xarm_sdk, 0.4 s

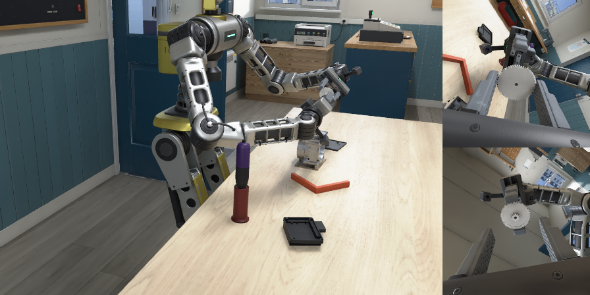R 434 -5 1004, 8 98 18, -69 18 -70, 60. L 440 60 1016, -8 -98 -18, -72 -6 69, 48. Base. Camera 616 -1488 1338, -31 89 -33, 94 34 3
right.set_servo_cartesian([434.3, -5.0, 1003.8, -75.9, 44.0, 5.1])
right.set_gripper_position(464)
left.set_servo_cartesian([440.1, 59.9, 1016.5, 104.2, -44.2, -15.0])
left.set_gripper_position(373)
base.move(0.0, 0.0, 0.0)

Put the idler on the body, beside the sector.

right.set_servo_cartesian([436.7, 19.2, 1009.7, -77.5, 41.6, 3.0])
right.set_gripper_position(182)
left.set_gripper_position(295)
base.move(-0.1, 0.0, 0.0)
